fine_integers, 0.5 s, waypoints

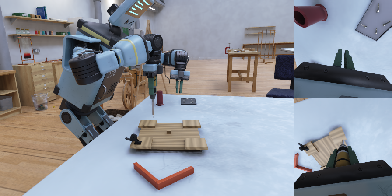R 425 -288 177, -2 0 -100, 1 100 0, 30. L 482 73 97, -1 -33 -94, 95 30 -12, 9. Base. Camera 694 -1209 385, -30 92 -24, 95 30 -4
42536,-28849,17739,-215,-31176,-74,2985,48157,7273,9689,17024,23841,-4127,909,0,0,0

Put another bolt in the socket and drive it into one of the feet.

42540,-28855,17783,-217,-31178,-78,49,48336,11007,8268,26395,14270,-1338,954,3,-11,0
